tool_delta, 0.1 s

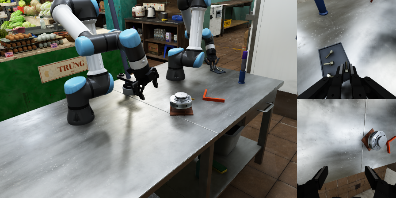R -16 442 1001, 24 94 25, 67 -34 66, 85. L 509 639 1909, 3 74 -67, -100 0 -4, 13. Camera 673, -2 43 90, 100 4 0

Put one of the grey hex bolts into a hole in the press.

R500500500 L504500497500500500487
